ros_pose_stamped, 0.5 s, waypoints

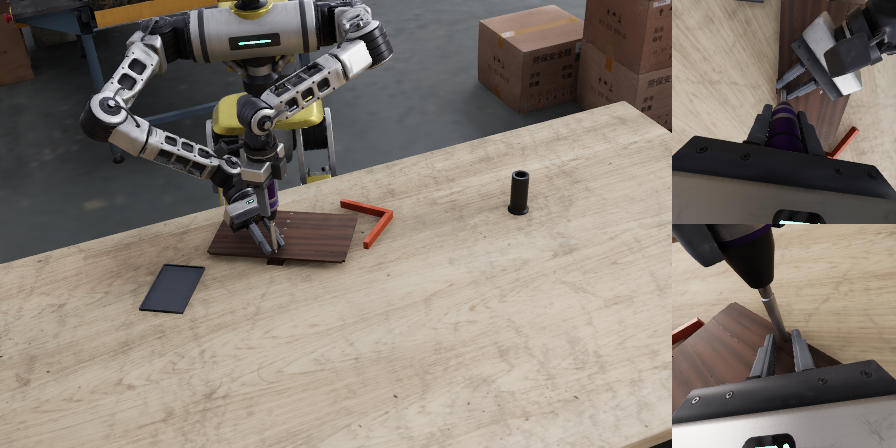R 482 -2 35, 75 44 -49, 50 -86 0, 22. L 491 3 150, -1 0 -100, -91 42 1, 33. Base. Camera 1942 86 1139, -81 3 -59, 9 99 -7
right_pose: {position: {x: 0.4822, y: -0.0018, z: 0.0350}, orientation: {x: -0.835, y: -0.225, z: -0.485, w: 0.131}}
right_gripper: {position: 0.0222}
left_pose: {position: {x: 0.4908, y: 0.0026, z: 0.1497}, orientation: {x: 0.537, y: -0.844, z: -0.002, w: 0.002}}
left_gripper: {position: 0.0331}
base: {forward: 0.0000, left: 0.0000, turn_left: 0.000}

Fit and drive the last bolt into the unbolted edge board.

right_pose: {position: {x: 0.4820, y: -0.0023, z: 0.0331}, orientation: {x: -0.836, y: -0.225, z: -0.483, w: 0.130}}
left_pose: {position: {x: 0.4889, y: 0.0009, z: 0.1487}, orientation: {x: 0.537, y: -0.844, z: -0.001, w: 0.000}}
left_gripper: {position: 0.0153}
base: {forward: 0.0000, left: 0.0001, turn_left: 0.000}
